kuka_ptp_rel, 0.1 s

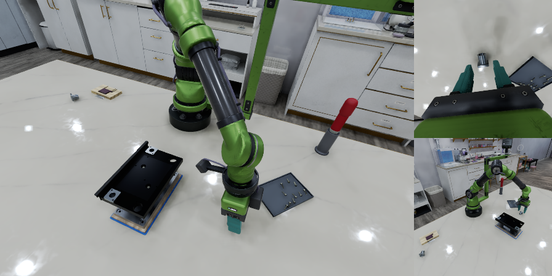R joints -14 39 31 99 -32 50 -51, 353 299 45, 0 14 -99, -100 0 0, 46. Camera 607 294 500, -70 -25 -67, -38 92 6

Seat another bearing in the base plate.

PTP_REL {A1 -3.82, A2 1.11, A3 -2.08, A4 -3.09, A5 -3.09, A6 4.94, A7 0.76}
